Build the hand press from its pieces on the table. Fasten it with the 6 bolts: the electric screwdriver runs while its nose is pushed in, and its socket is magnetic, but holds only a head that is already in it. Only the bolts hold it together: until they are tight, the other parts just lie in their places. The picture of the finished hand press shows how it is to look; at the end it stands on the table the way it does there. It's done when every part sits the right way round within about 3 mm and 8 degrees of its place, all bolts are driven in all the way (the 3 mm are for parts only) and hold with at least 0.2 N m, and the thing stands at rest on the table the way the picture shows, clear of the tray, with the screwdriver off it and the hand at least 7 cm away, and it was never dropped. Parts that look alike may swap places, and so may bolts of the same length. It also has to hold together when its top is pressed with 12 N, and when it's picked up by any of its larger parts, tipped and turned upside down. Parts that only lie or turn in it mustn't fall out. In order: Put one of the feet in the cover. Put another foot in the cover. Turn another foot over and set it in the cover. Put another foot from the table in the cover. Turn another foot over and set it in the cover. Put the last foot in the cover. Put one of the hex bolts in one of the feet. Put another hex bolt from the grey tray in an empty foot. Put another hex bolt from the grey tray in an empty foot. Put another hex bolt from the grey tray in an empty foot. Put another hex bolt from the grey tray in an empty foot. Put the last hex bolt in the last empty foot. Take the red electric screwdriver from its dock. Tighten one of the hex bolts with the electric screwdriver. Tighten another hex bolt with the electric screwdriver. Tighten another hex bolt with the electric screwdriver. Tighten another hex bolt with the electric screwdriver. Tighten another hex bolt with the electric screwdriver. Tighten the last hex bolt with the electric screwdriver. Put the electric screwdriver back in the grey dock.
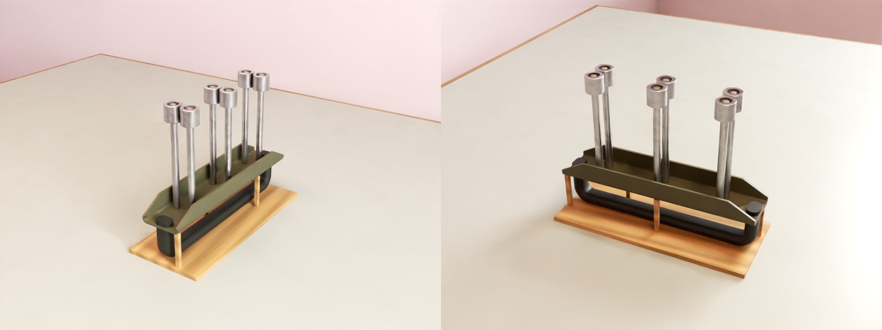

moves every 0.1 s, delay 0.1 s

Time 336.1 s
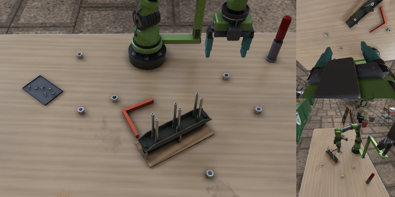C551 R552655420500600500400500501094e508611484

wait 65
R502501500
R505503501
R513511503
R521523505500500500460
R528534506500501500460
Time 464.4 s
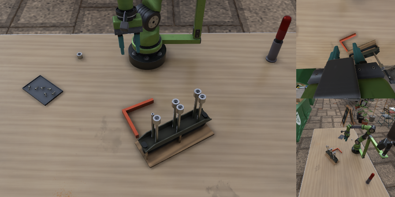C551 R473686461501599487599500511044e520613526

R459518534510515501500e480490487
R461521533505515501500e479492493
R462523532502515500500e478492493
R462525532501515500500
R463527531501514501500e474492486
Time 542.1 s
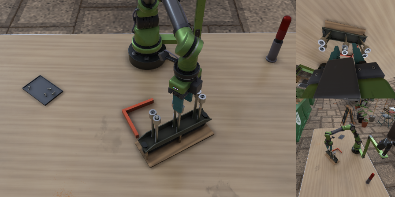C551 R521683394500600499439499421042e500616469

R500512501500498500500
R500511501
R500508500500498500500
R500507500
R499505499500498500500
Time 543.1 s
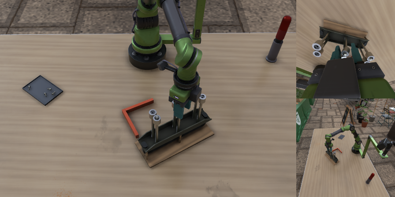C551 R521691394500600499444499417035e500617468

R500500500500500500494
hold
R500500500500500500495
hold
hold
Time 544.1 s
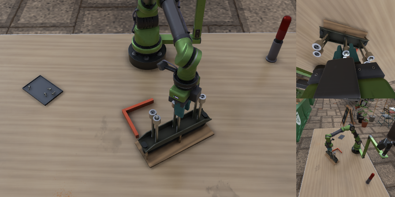C551 R520691394500600499444499417024e500617468

hold
hold
hold
hold
hold
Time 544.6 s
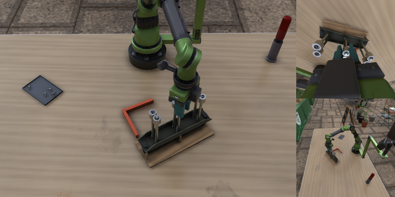C551 R520691394500600499444499417024e500617468

hold
hold
hold
hold
hold
hold
hold
hold
hold
hold
hold
hold
hold
hold
hold
hold
hold
hold
hold
hold
hold
hold
hold
hold
hold
hold
hold
hold
hold
hold
hold
hold
hold
hold
hold
hold
hold
hold
R500500500500500500516
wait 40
R500499500
R501497500
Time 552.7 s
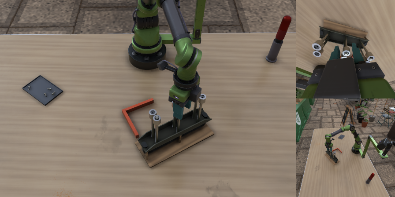C551 R521690394500600499443500418040e500617468

R500494500
R500491500
R499487500
R499484500
R496484501
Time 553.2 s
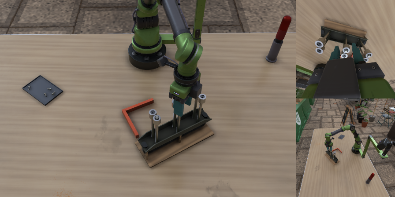C551 R520685394500600499444499417040e500616469

R491486504500501500500
R480486509500504500500
R467485515500507500500
R458485517500513499474
R455486518499519499500
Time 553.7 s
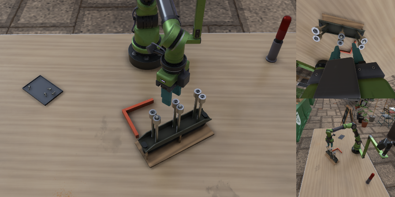C551 R505676401501600499432500427040e496612477

R455488518499525499500
R456490518498530499500
R457491517498533499500
R457492516498535499500
R456493517498535499500
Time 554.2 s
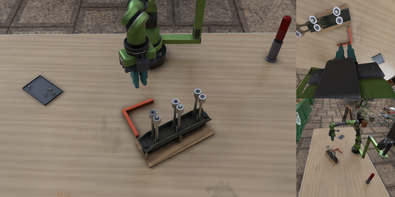C551 R481671410501600494403500477014e491608489

R456492519498535500500
R456494521498535500500
R457497521498535501500
R457502521498535501500
R456505521497535501500
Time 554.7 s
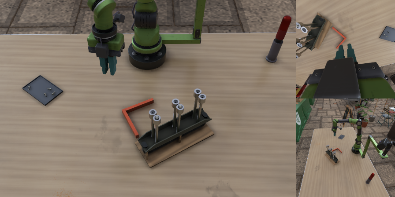C551 R460670420496599491406500535014e489606497

R457509521497535502500
R460512521498536502500
R461515521499536502500
R461518521499536502500
R462521520499536503500
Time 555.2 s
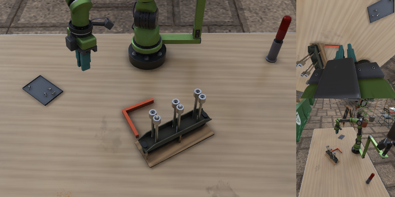C551 R435678432486599493454500589014e488606499

R464524519499536503500
R465526518499536503500
R465527518500536503500
R466527518500536503500
R469527518500537503500
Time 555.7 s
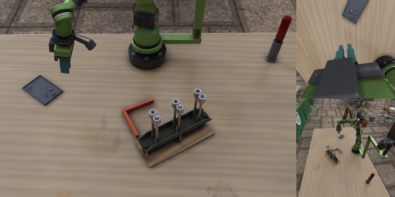C551 R418691441480598503513500599014e483608489

R471528518501537503500
R471528518502537503500
R470530518502536503500
R468531517501534503500
R466533517501530502500
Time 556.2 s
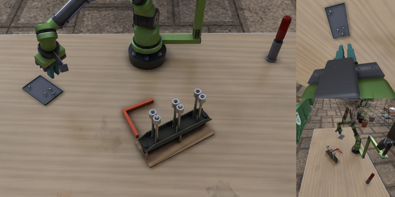C551 R402706450483597518572500569014e473616473

R466535517501525502500
R469534517501518501500
R474531514501511501500
R480527509501506501500
R486522505
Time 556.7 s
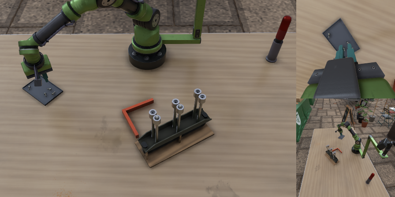C551 R387724458488596525590500543014e459630462

R491515503
R496508502499500500500
hold
hold
hold
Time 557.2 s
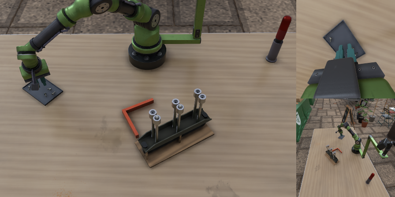C551 R384728459488596525590500543014e456633461

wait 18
R501501499
R503504494
R505507490
R505509489
R504510491
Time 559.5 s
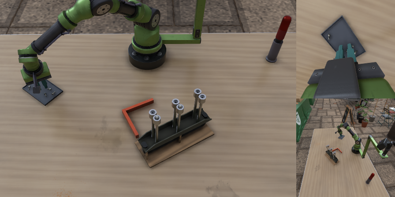C551 R386731455488596525590500543014e456634460

R503510494500501500500
R501509498
R499507500
R499505500
R500504500
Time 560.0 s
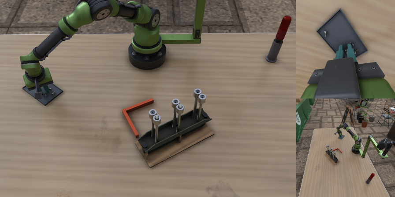C551 R387735454488596525591500542014e455636458

R500504501
R500503501
hold
R501501500501500500486
hold
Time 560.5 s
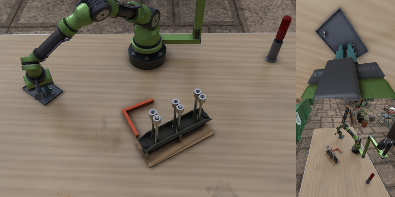C551 R387736454488596525591500542014e455637457

R500502500
hold
hold
hold
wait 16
R501499501
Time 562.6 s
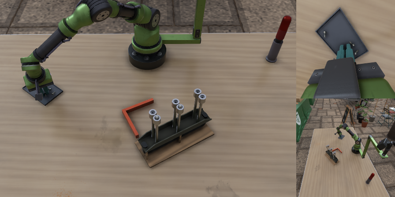C551 R387736454488596525591500542008e455637457

R502495500
R503483499
R506469497500499501500
R510458495501497501500
R513452493503495501500
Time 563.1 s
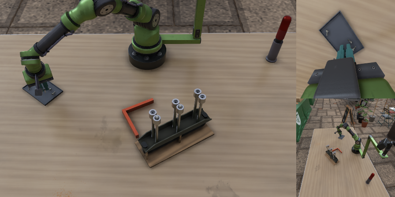C551 R390721453486596526589501545008e461630460

R516450492505491502500
R517450493507488503500
R518451495508485505500
R519451494509482506500
R519451492509479507500
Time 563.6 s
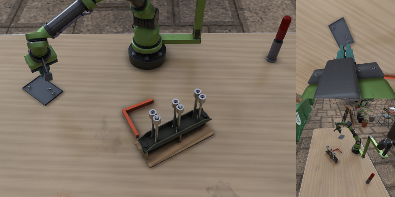C551 R400694449470590532574501568008e478618468

R520452490509478508500
R523455488508478510500
R527458486507478511500
R532463485506478511500
R535468485506478511500
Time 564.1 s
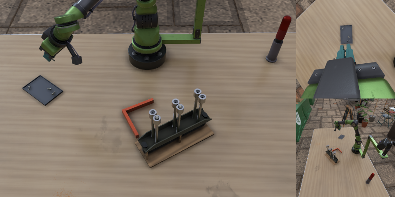C551 R415672442441577524539502592008e491608488

R540475484505478512500
R544481484503478512500
R547486483502478512500
R549490481501478512500
R550494480500478512500
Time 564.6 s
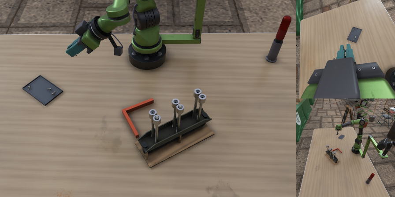C551 R437664434422562500502502600008e488606508

R549498479499478512500
R549499480497478512500
R550499482496477512500
R551498484496477512500
R552497484495477511500
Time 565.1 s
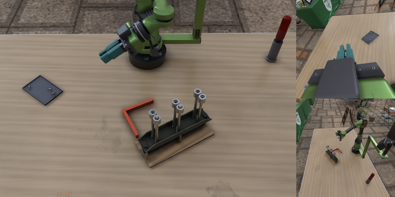C551 R464662424417542463460503592008e487606512

R552498484493476511500
R552500484492476510500
R553501484491476510500
R555500484490475509500
R556499484490475508500
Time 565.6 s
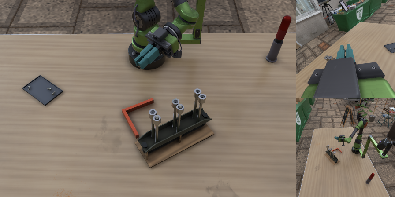C551 R493662416437518425424504565008e490606509

R556498485489475507500
R556500486489477506500
R558503486489479504500
R556507486491482503500
R552513486493486502500
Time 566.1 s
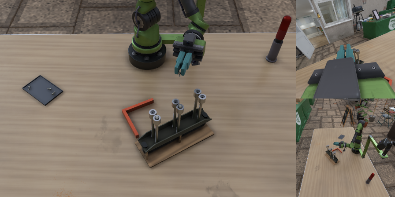C551 R524663408471497404404505529008e502607498

R541522489495490501500
R527530492497494501500
R514530496
R506525498499499500500
R502516499
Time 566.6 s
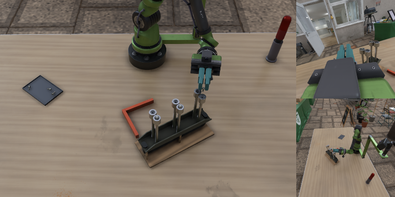C551 R537677405481491402402505518008e518614485

R500508499
R500503500501500500500
hold
hold
hold
hold
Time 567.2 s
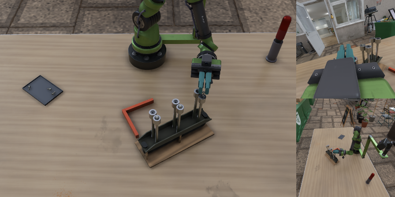C551 R537679405481492402402505518008e519615484

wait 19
R499503500
R499505500
R500505500
R500504500
R500503500
R500503500
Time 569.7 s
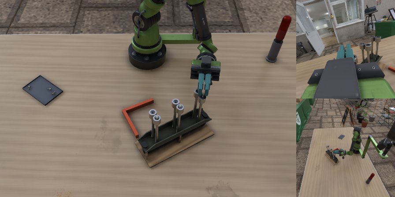C551 R537681405481492402402505518008e521616482

hold
hold
R500500501
hold
R499500501
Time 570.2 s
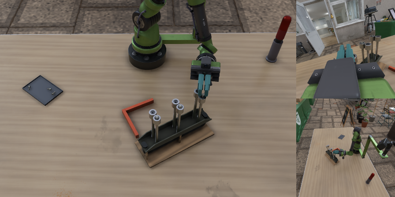C551 R537681405481492402402505518008e521616482

R499501500
hold
R500502499
hold
hold
